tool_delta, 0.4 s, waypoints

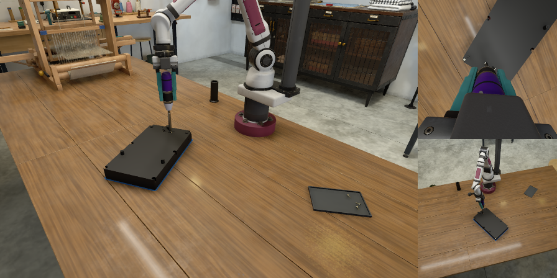R -139 357 872, 4 98 -20, -98 0 -17, 34. Camera 538, 1 52 86, 100 -1 0

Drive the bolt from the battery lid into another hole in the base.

R499502500491500543466
